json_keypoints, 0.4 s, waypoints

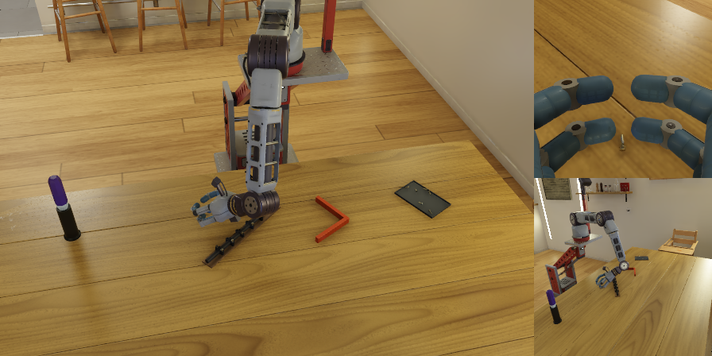R 645 -343 42, -61 -60 -53, -70 72 -1, 12, tips 18 -14 131, 18 14 130, -18 14 131, -18 -14 131. Base. Camera 1802 -410 1125, -74 17 -64, 22 98 1
{"arm": {"points": [717.6, -271.8, 105.0, 655.7, -354.5, 42.0, 633.7, -331.8, 41.8], "thumb": [18.4, -13.9, 130.6], "index": [18.4, 13.7, 130.4], "middle": [-18.4, 13.8, 130.5], "ring": [-18.4, -13.8, 130.5]}, "base": [0.0, 0.0, 0.000]}

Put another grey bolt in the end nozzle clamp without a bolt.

{"arm": {"points": [725.4, -267.4, 83.2, 663.4, -350.1, 20.2, 641.6, -327.7, 20.0], "thumb": [18.4, -13.7, 130.3], "index": [18.4, 13.7, 130.2], "middle": [-18.4, 13.6, 130.3], "ring": [-18.4, -13.7, 130.3]}}
